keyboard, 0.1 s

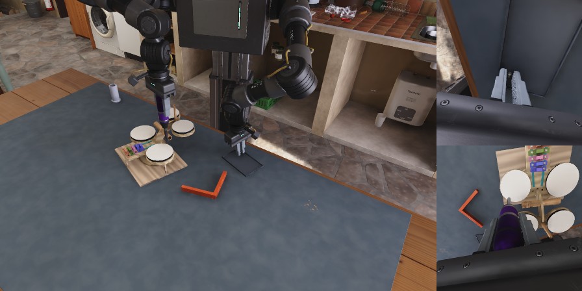R -186 556 897, 0 100 0, -66 0 75, 35. L 95 805 981, 11 99 9, -80 15 -58, 11. Camera 823, 0 62 78, 100 0 0

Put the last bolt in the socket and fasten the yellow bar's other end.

R> x10 L> a3 w4
